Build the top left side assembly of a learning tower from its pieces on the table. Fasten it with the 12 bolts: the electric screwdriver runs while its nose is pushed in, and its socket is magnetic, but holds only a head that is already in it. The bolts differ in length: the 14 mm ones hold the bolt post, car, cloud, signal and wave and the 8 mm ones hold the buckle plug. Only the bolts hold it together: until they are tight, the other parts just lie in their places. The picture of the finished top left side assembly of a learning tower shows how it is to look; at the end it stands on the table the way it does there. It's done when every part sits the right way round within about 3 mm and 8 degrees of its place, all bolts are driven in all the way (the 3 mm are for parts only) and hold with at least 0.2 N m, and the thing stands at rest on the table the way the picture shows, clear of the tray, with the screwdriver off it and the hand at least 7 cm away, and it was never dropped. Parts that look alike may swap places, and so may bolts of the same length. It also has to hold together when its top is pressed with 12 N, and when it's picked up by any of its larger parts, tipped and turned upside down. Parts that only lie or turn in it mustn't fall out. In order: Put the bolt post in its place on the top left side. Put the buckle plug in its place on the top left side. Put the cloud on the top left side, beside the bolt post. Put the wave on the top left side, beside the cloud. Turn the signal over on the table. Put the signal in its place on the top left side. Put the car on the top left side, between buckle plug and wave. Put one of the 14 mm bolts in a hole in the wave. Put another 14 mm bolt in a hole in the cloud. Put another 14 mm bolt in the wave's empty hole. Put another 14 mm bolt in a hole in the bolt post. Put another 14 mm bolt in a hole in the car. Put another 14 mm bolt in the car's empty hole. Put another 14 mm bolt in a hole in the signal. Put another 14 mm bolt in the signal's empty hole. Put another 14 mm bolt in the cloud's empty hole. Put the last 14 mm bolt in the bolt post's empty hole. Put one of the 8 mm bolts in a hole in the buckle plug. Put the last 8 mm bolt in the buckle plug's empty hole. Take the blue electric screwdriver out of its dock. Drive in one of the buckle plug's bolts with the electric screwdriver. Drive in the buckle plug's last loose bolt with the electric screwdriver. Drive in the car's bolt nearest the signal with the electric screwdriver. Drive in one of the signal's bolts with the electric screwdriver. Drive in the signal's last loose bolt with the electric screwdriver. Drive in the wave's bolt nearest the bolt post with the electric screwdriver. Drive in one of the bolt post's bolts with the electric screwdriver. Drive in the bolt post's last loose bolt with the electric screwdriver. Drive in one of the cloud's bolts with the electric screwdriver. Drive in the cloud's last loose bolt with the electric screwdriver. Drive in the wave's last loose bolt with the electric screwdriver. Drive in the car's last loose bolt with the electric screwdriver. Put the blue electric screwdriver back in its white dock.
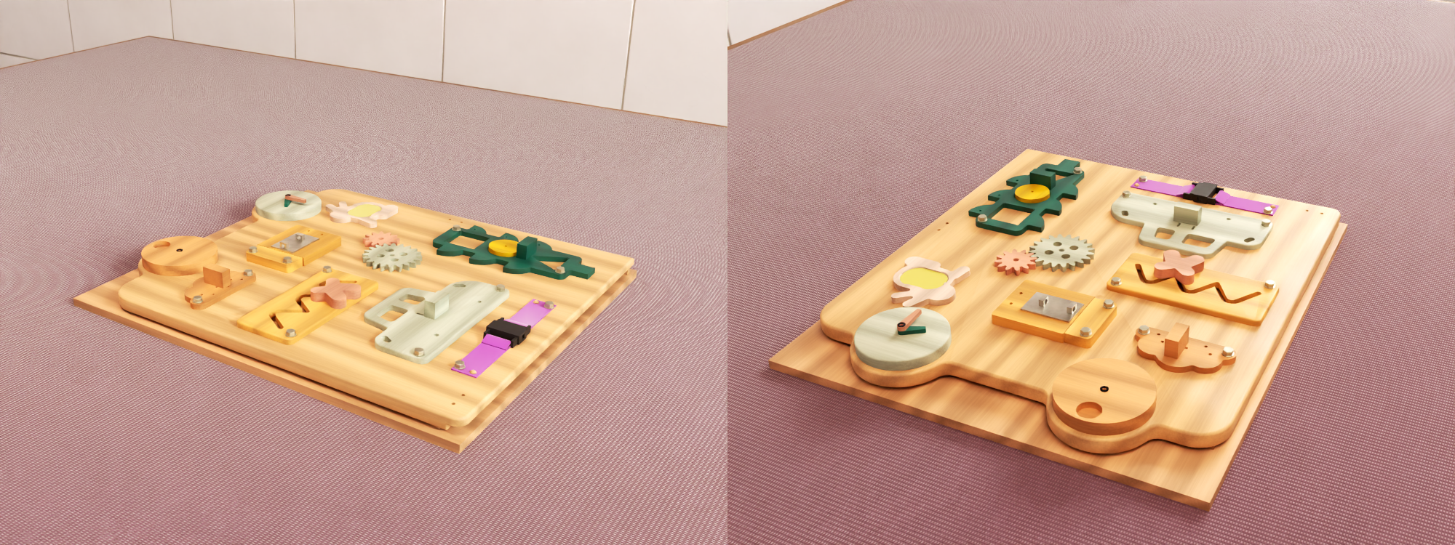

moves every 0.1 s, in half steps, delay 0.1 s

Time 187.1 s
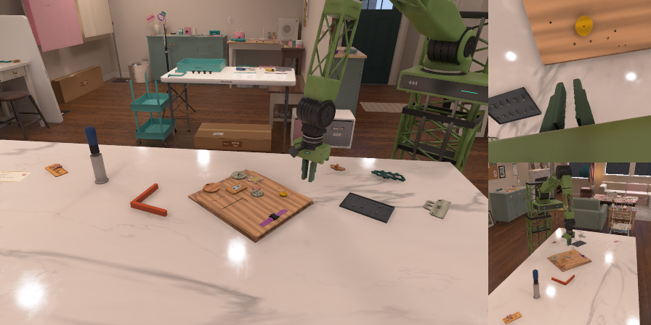C527 R559638485499600500423499564015e585463503

R563504583
R561502580502496499500
R562498579502496499500
R564498577
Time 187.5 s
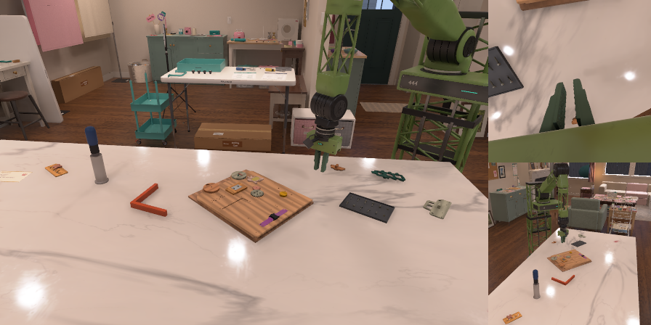C527 R573638503499600499421499562015e583460509

R563500576500498500500
R562506574502496499500
R561514572
R555520567
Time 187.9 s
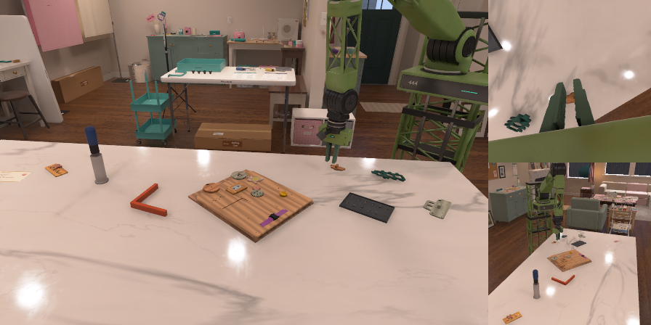C527 R586639519499600500420499560015e579461515

R545526556
R534526540
R519522521
R507514510
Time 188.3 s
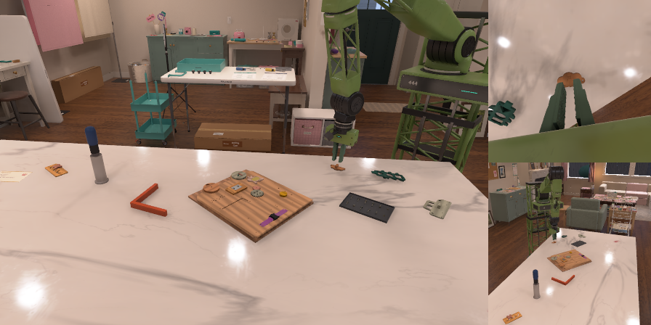C527 R594645528499600500420499560015e574468517

hold
hold
hold
hold
hold
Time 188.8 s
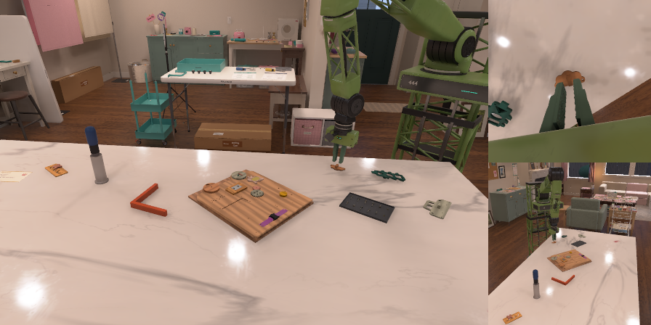C527 R594645528499600500420499560015e573469517

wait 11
R500502500
R500506500
R500512500499498498500
R500518500
R500524500
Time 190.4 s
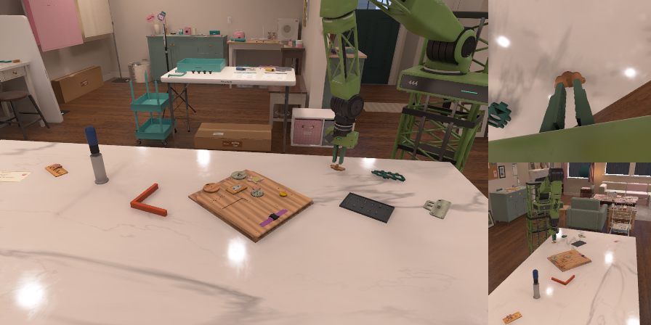C527 R594647528500600500420500559015e572472517

R499520498
R500514500500500500485
R500508500
hold
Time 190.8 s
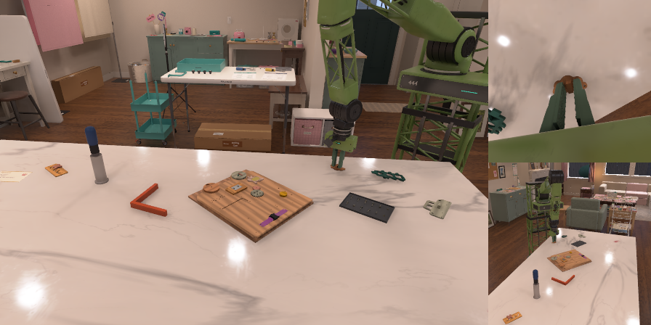C527 R594651528500600500420500559008e571475516

hold
hold
hold
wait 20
R500494500
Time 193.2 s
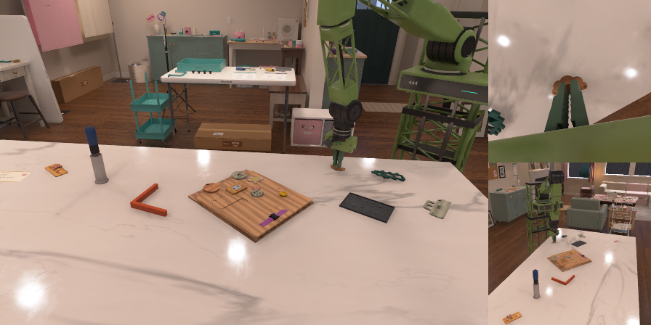C527 R594651528500600500420500559007e571475516

R500484500
R500470500
R498456501502500499500
R492448498502504499500
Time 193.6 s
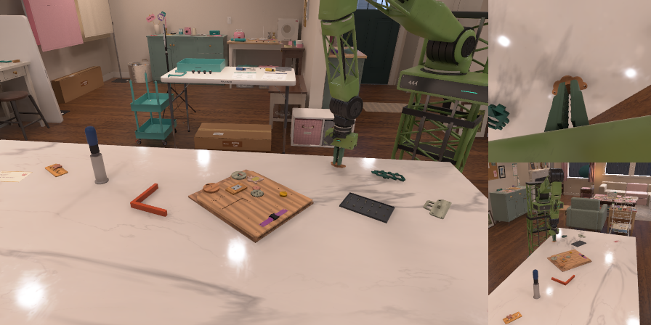C527 R594645528500600500420500559007e573468518

R482450491500508500500
R461462478500516500500
R441476470500524500500
R427488463500532500500
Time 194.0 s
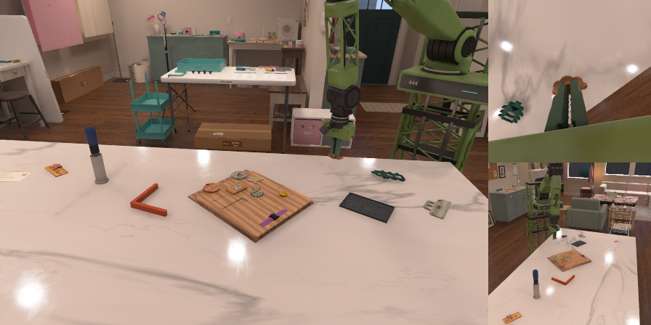C527 R586636524500600500427500568007e578458520

R416496458498536501500
R414500454499536503500
R415502456501536502500
R417504455500538500500
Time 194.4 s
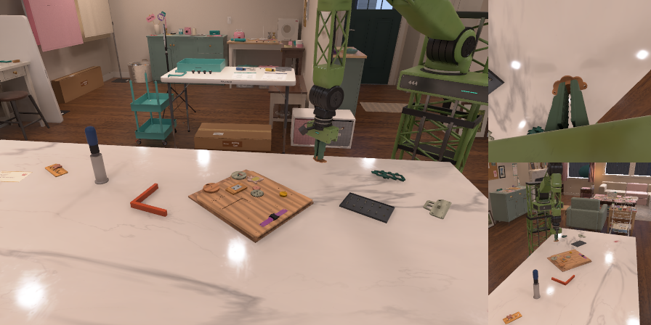C527 R567636515500600500449500586007e578458520

R415502456500538500500
R412502455500538500500
R410502452500538500500
R406504453500540500500
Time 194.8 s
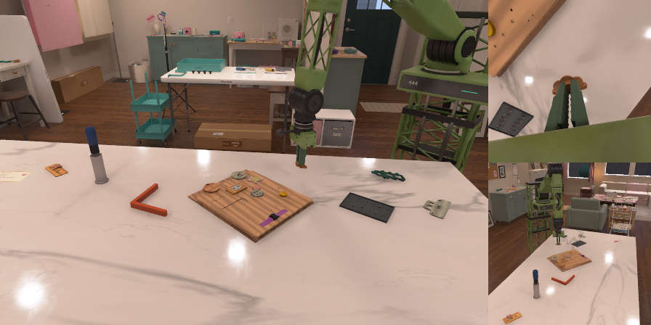C527 R548637505501600501476500597007e576462519

R405502455500540500500
R406502457500540500500
R408500453501540502500
R410498449501540502500
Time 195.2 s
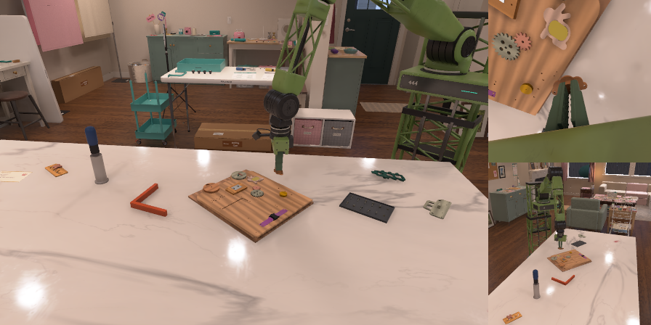C527 R527637495502600501507499600007e572470518

R412500448500540500500
R410502449500540500500
R413504450501540502500
R412504451499540503500
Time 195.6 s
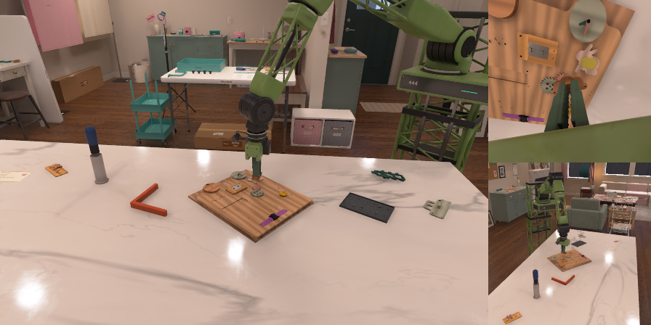C527 R508637484503600502537498593007e568482516

R410504452499540503500
R411506454499538503500
R417508455499536503500
R428516461498532504500
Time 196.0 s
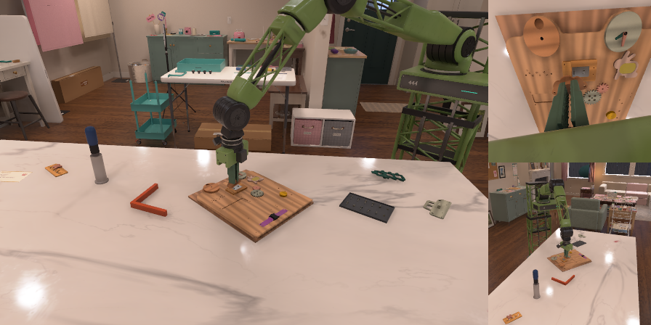C527 R489638474502600501562498578007e564498513

R445528472498524504500
R466530482498514504500
R483524490499508503500
R494512494
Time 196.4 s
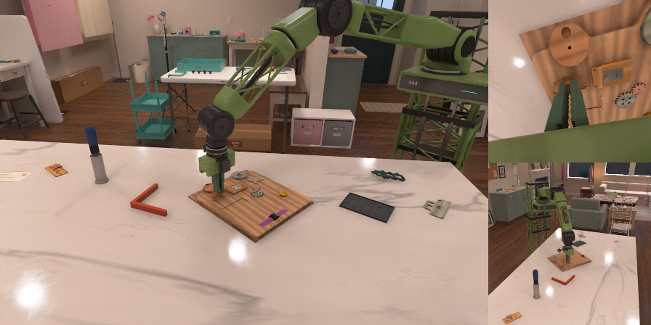C527 R480644470500600500572500569007e562510512

hold
hold
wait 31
R501502497
R501504497
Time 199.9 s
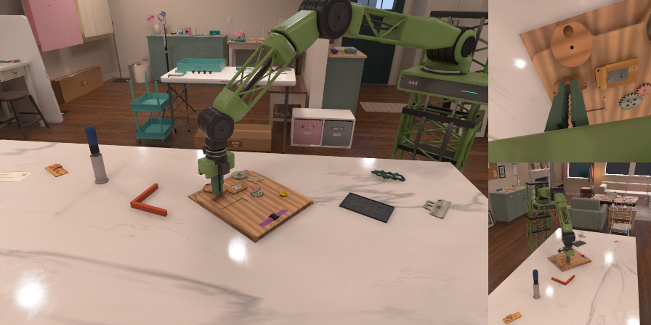C527 R480644469500600500572500569007e562511512

R501506497
R498506497
R498508497
R500510500
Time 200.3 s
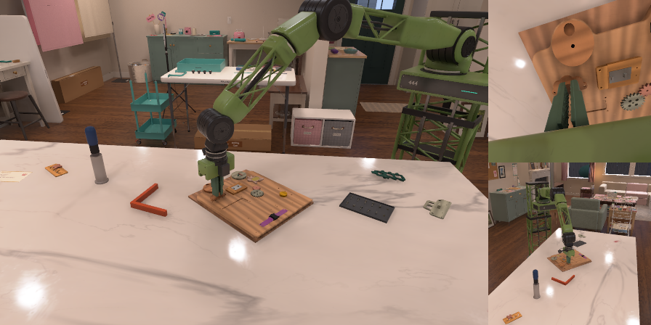C527 R480645468500600500572500569007e562513511

R500506500
R500504500
R500506500
R500506500
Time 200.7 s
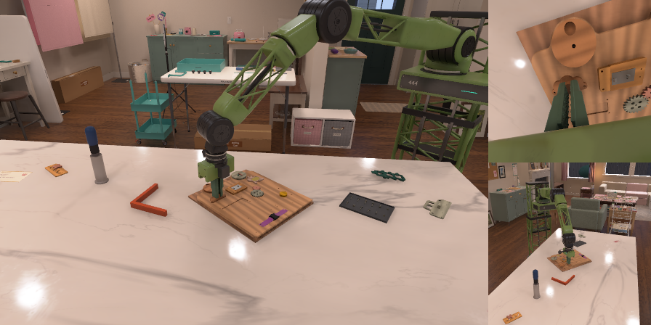C527 R480647468500600500572500569007e561513511

hold
hold
hold
hold
hold
hold
hold
R500504500
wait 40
R499502498500500500514
R499502498500500500508
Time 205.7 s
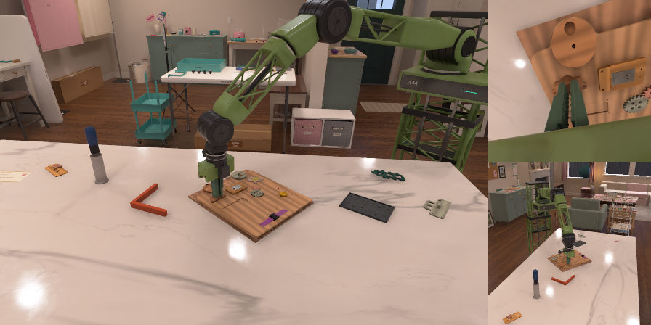C527 R480647468500600500572500569007e561513511

hold
R500500500
R500494500
R500484500
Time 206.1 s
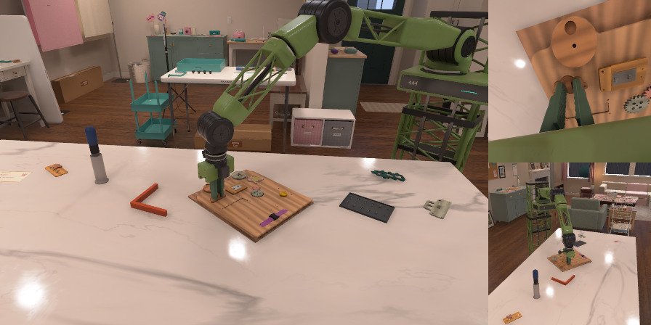C527 R480647468500600500572500569015e562513511

R501464502499500498500
R503442501501500497500
R503426501
R501414502
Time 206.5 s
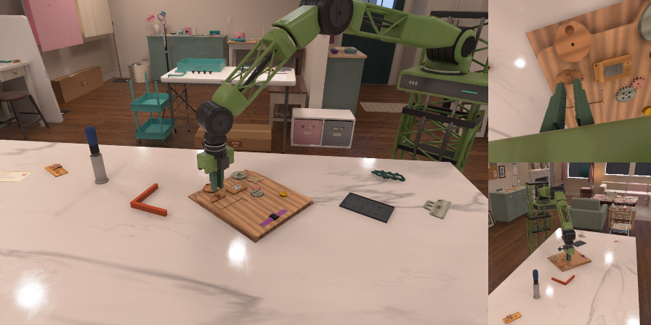C527 R480635468501600500572499569015e563504512

R499406503
R500406500
R502410499502500499520
R500412500
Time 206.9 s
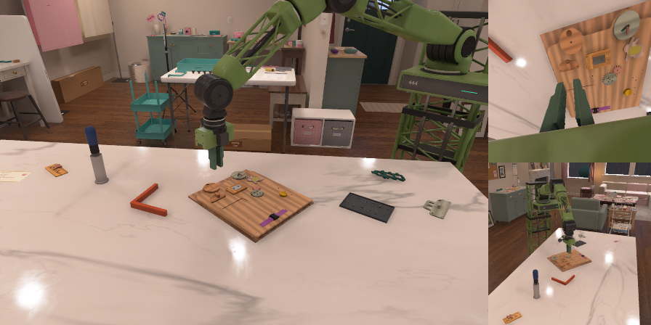C527 R480615468501600501572499569019e566490514

R498410501
R501408502
R501408502498500501500
R498414501
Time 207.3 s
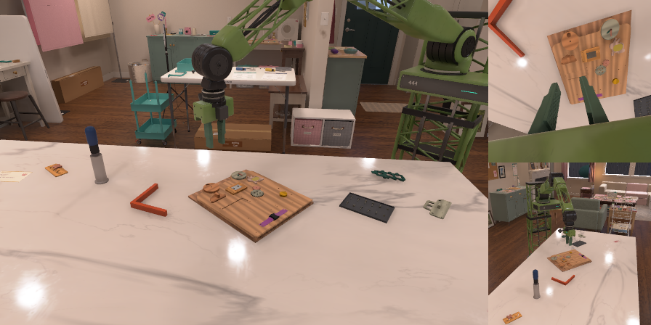C527 R480595469500600500572500569035e570476516

R497432499
R496456498
R496476498
hold
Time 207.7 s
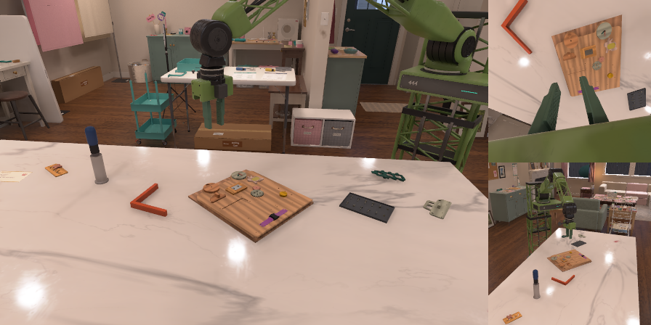C527 R480584469500600500572500569035e572471517

hold
hold
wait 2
B502498500
B505493498
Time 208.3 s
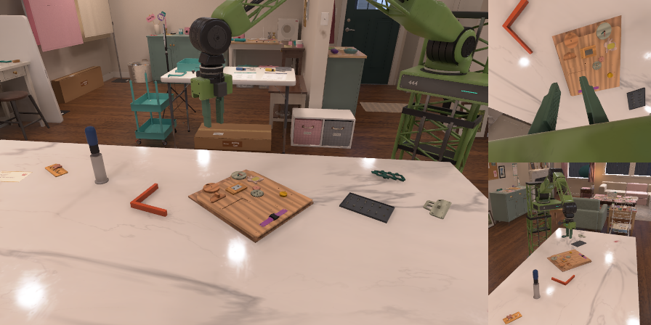C527 R480584469500600500572500569035e572471517

B510487497
B516481495
B521475494
B526470493
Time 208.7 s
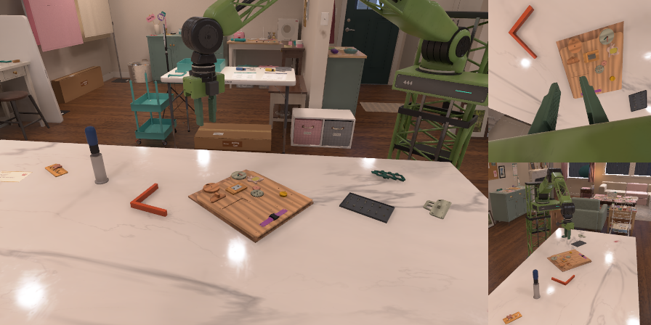C527 R470584472500600500573500569035e561471521

B530465492
B534461491
B538457489
B540454488
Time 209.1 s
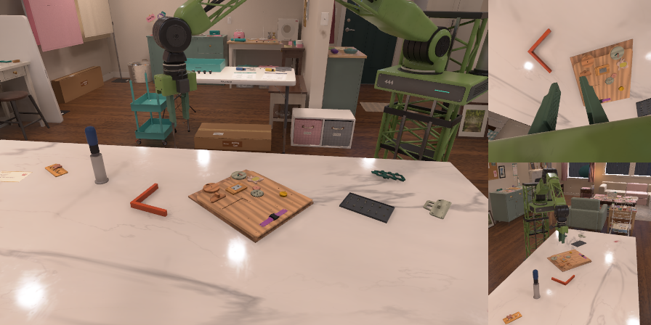C527 R446584481500600500575500567035e536471528

B543452488
B546451488
B548449487
B549449487
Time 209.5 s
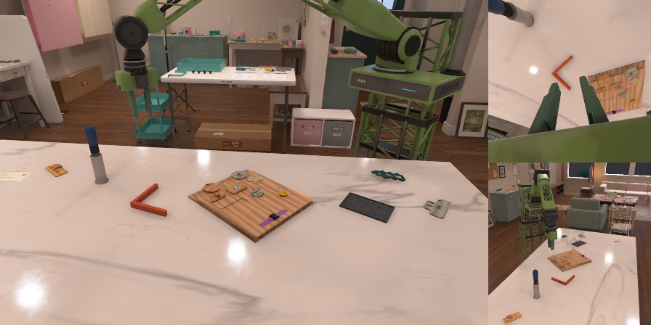C527 R413584494500600500577500564035e504471537

B549450487
B549450487
B548452487
B547455488
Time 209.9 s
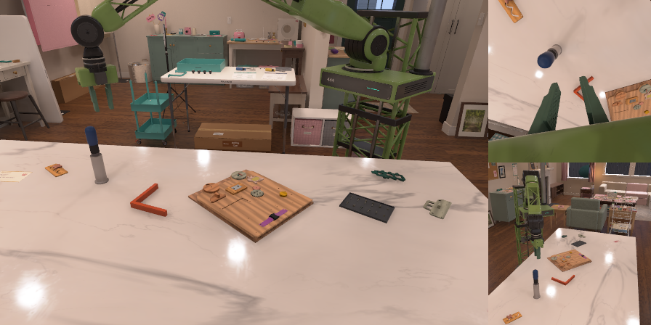C527 R377584508500600500579500561035e471471547

B545458489
B542461490
B538465490
B534469491
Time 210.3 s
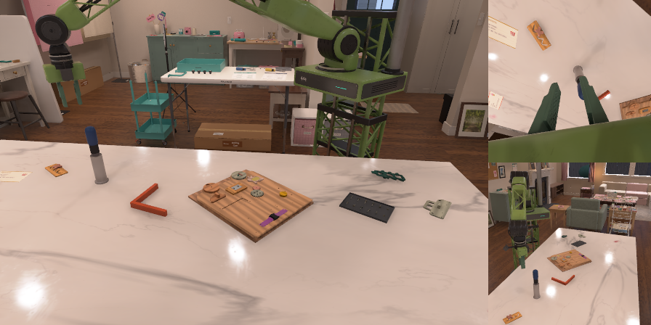C527 R348584520501600500581500558035e444471555

B530474493
B525479494
B519484495
B513489497
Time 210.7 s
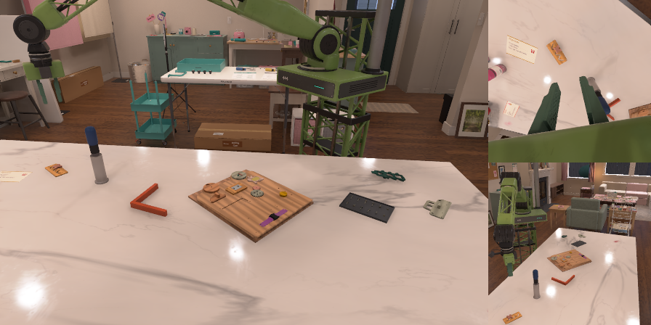C527 R329584527501600500583500556035e428471560

B507493498
hold
hold
hold
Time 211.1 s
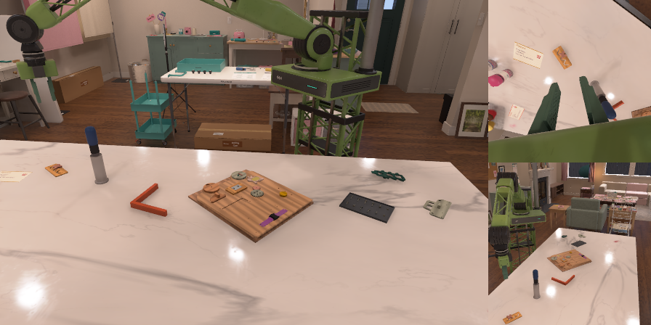C527 R325584529500600500583500556035e425471561

hold
hold
hold
hold
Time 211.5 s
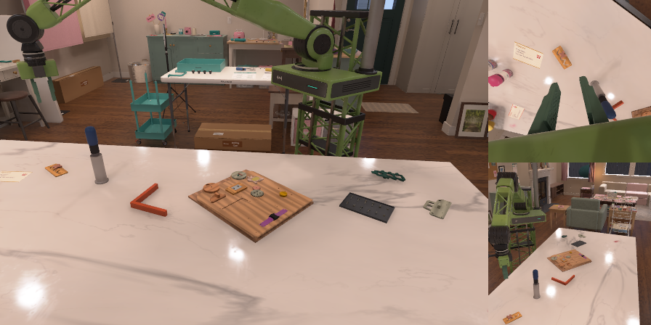C527 R326584529500600500583500556035e425471561

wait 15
R500504500
R499512498500498500500
R497524499500496500500
R496544501500494500500
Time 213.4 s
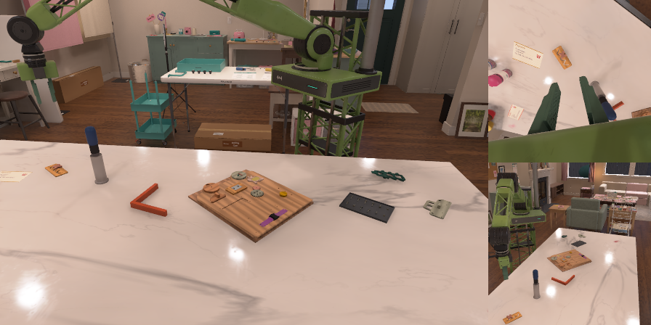C527 R325586529500600500582500557035e425473561

R494564502502492499500
R489582502501490497500
R486590500499488498500
R484594498500486500500
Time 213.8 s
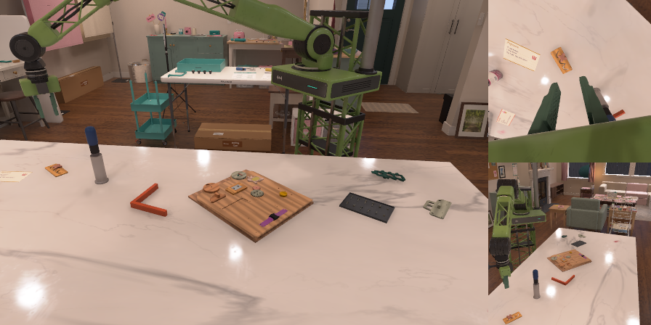C527 R323603529502600500578498563035e420486560

R487596495500486500500
R489596491498486501500
R488594493499486503500
R486594497499486503500
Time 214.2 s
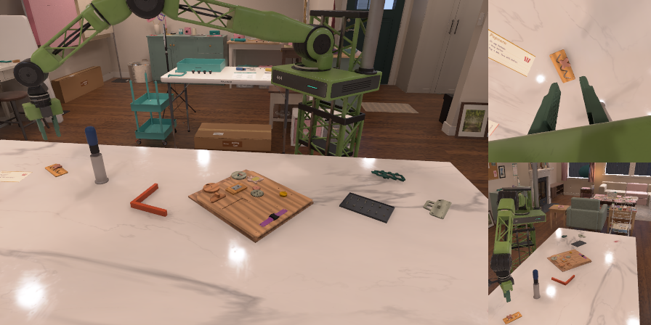C527 R321624528501600500570499571035e415503558

R487594499499488503500
R492586498498492501500
R495566496498494501500
R496542498
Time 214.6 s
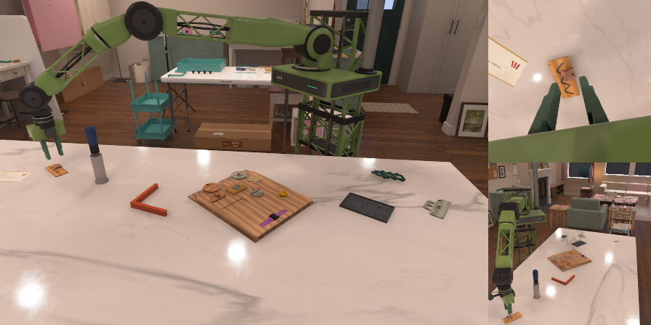C527 R319642527501600500565500576035e413519558

R499522498501498502500
hold
hold
hold
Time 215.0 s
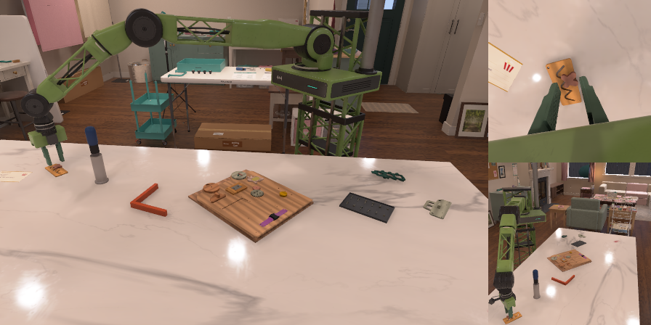C527 R318645527500600500564500576035e413522557

hold
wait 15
R500502500
R500506500
R498512501
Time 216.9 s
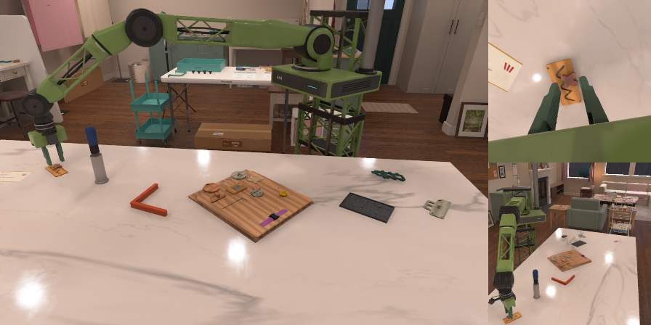C527 R318645527500600500564500576035e413522557

R498518501
R500522500
R500516500
R500510500498500501484
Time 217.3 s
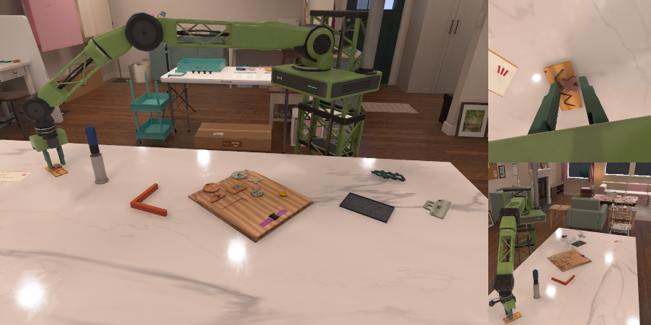C527 R318649527500600500564500576035e412526557

hold
R500502500500500500500
R500500500
hold
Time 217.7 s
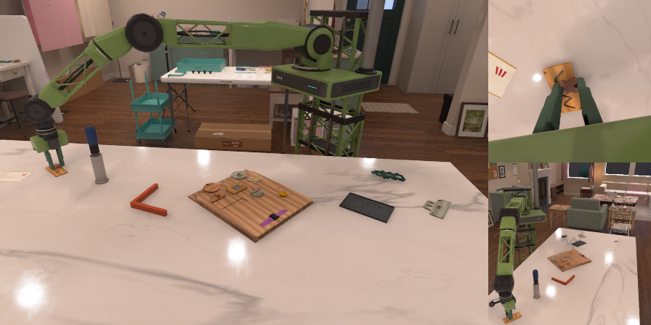C527 R318650527500600500564500576026e412526557

hold
R500500500500500500490
hold
hold
R500502500
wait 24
R500498500
R500490500
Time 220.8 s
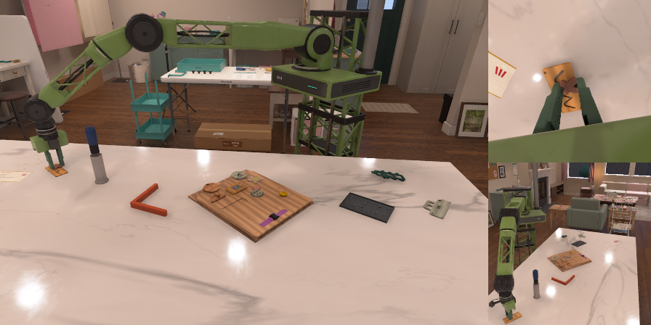C527 R318650527500600500564500576026e412526557

R500472500
R501452502501500497500
R501436502
R503426501
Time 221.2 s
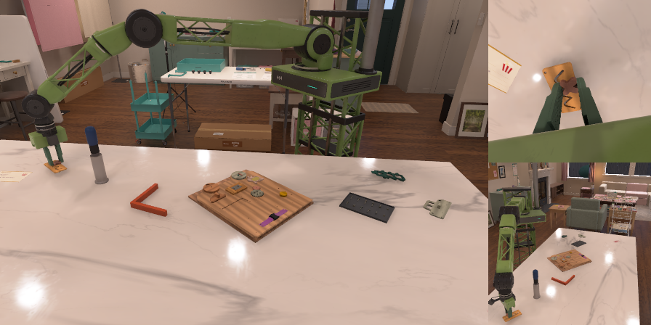C527 R318643528501600500564499576026e413518558

R502416499
R497412499
R496414501
R498412501
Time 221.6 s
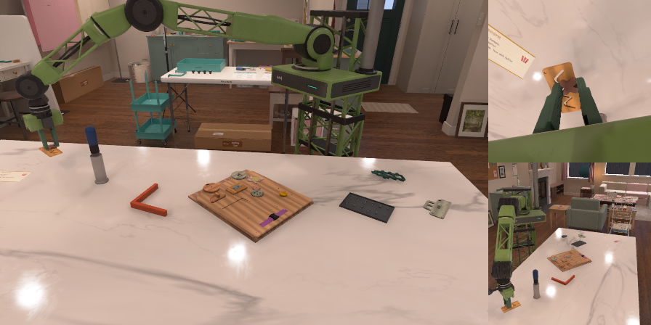C527 R318625528501600500564499576026e415504558

R497412499
R496414498
R494416499
R494412499
